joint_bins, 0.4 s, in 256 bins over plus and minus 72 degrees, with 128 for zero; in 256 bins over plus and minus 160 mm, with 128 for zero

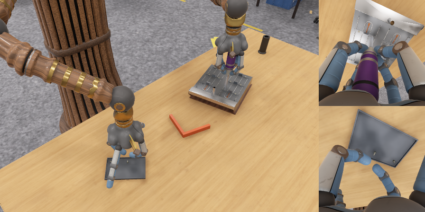R joints 45 83 -116 85 84 -63 -164, 719 -304 793, -1 0 -100, -89 -45 1, 12, tips 0 -16 163, 146 0 157, 0 16 163, -146 0 158. L joints 42 63 -76 91 58 -103 123, 748 246 936, 4 5 -100, -15 -99 -5, 17, tips 0 20 177, 24 -1 178, 0 -17 176, -15 3 177. Torso joints 367. Base. Camera 1260 -660 1630, -53 51 -68, 69 72 0

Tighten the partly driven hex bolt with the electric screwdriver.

128 128 128 128 128 128 128 17 128 128 128 128 128 128 128 128 128 128 128 128 128 128 128 127 128 128 127 3 128 128 128 128 128 128 128 128 127 128 128 128 128 128 128 128
